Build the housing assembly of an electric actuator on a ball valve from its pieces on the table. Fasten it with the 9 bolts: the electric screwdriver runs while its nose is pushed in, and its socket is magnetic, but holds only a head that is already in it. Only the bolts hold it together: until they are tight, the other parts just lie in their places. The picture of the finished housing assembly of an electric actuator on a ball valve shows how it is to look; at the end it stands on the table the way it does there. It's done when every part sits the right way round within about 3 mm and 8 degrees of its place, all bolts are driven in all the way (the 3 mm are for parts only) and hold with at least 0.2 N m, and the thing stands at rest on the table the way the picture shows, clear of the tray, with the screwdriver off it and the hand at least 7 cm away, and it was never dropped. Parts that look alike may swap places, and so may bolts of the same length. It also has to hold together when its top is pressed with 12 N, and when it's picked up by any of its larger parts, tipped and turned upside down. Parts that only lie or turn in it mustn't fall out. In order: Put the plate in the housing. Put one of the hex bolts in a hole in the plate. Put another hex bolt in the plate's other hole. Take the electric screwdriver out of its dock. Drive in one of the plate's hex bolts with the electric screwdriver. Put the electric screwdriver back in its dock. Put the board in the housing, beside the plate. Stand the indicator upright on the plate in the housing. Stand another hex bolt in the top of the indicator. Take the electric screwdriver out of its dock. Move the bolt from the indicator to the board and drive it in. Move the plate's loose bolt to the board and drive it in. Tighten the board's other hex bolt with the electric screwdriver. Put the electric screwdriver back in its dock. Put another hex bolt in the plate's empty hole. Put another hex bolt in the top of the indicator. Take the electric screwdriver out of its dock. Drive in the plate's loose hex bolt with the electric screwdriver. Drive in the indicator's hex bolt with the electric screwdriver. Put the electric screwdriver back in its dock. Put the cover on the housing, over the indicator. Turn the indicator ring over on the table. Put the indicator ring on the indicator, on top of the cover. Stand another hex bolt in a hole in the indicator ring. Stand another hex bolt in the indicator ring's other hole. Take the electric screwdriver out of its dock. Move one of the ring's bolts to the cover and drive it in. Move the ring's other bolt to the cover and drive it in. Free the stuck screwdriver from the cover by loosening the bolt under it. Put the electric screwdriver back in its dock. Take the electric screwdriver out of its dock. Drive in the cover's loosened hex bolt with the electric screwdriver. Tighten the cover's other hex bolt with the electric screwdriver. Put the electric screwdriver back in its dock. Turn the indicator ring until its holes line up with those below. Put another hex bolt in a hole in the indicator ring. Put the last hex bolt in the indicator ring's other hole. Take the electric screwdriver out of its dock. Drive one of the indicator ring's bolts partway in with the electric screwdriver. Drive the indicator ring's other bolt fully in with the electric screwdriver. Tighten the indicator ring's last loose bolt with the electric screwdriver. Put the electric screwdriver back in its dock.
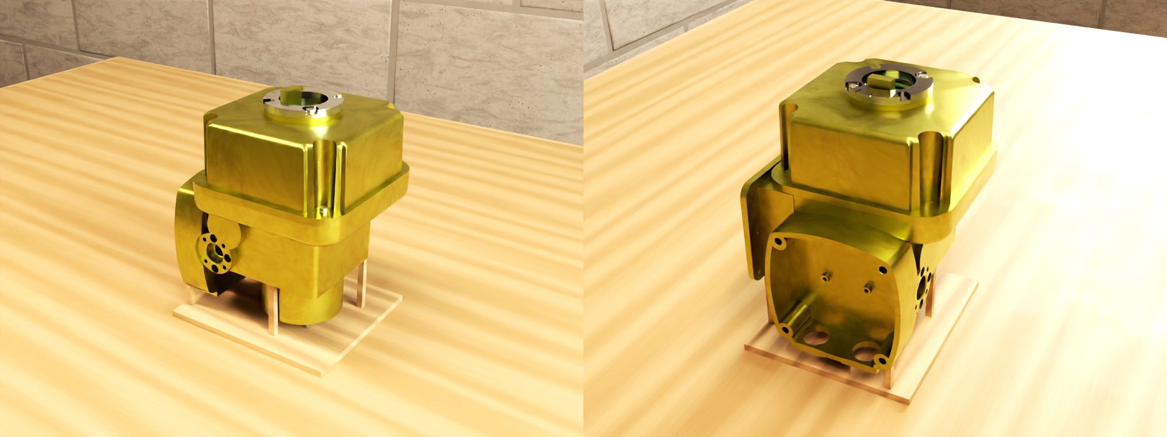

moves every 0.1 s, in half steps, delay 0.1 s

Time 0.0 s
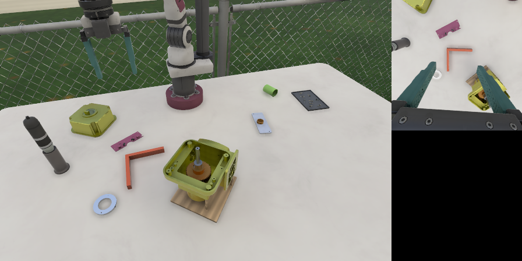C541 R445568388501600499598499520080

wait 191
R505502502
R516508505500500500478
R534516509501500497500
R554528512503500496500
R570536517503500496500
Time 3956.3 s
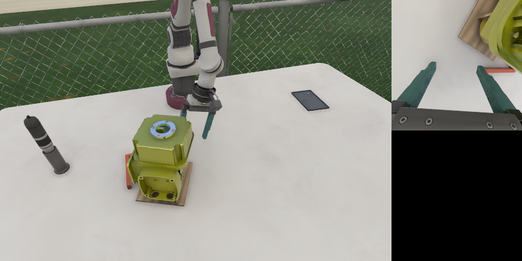C541 R492623386474595483408471474080

R471450513491544491500
R459452517489558488500
R451454519485568485500
R450456520483572486500
R450458520484574488500
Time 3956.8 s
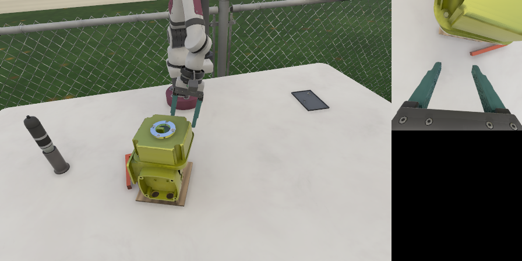C541 R483611390478596484404481522060

R450458520484574488500
R449460519484574488500
R448462517484572488500
R447466515484572488500
R448468512484574488500
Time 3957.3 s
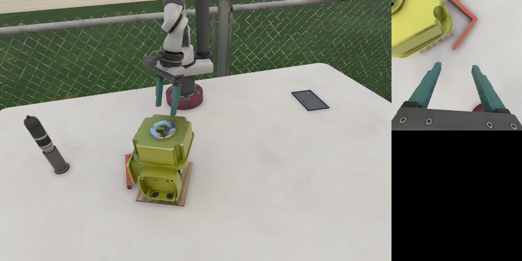C541 R470600395480597484437500577060

R447470508484574488500
R444472505483574489500
R442478502483572489500
R441484500483572489500
R440488498483574486500
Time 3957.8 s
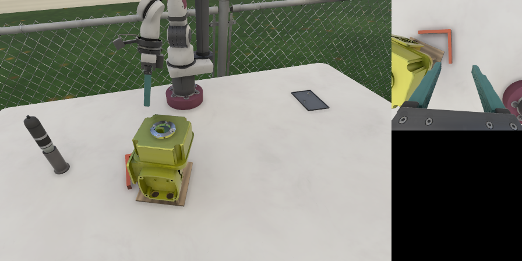C541 R456593396482597482498518598060

R438490495482574487500
R437494493483572489500
R435496490483572489500
R434502488482574487500
R431506485480574488500
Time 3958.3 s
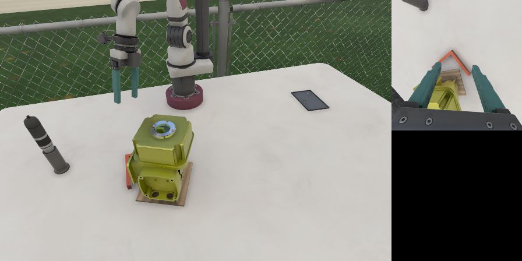C541 R440591394482596479560528575060

R430510483480572488500
R429514482480572488500
R429518482480572488500
R427520478480572488500
R428524475480572488500
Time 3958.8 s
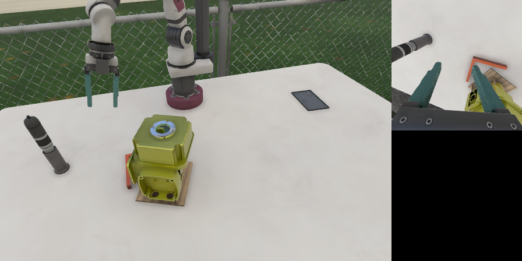C541 R422595389479594475595526517060

R427528474477572487500
R427530471475572488500
R427532471475572488500
R427534471478568489500
R429534470479562491500
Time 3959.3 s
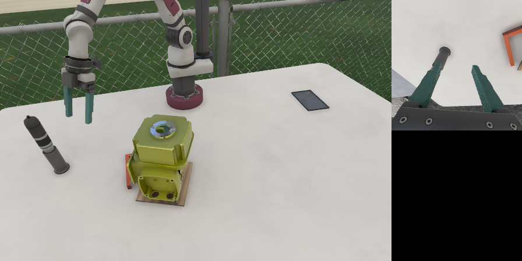C541 R404602382474592472587511452060

R436530471480550493500
R447522474486536496500
R462514480492522498500
R476508486
R488504491
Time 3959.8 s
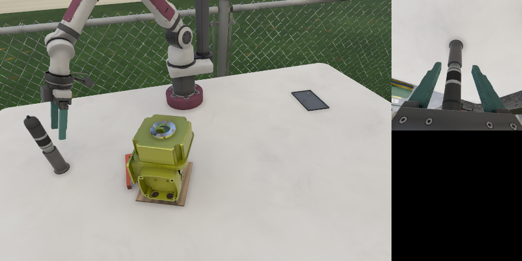C541 R390608376470591472566499425060

hold
hold
hold
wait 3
R497502499
R492504498
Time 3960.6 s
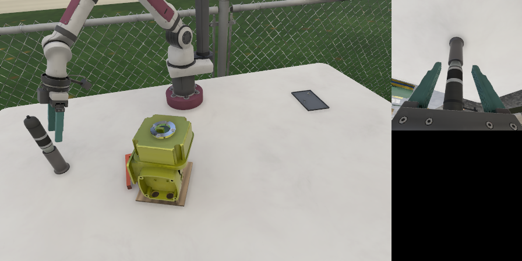C541 R389608375469591471566499425060

R486508491
R483510486
R482512483
R478508480
R478506480
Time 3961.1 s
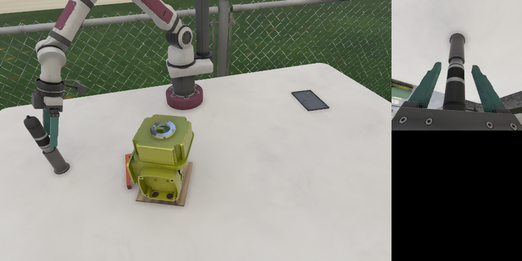C541 R385611371470591471566499425060

R482504484
R487500489
R491498491
hold
hold
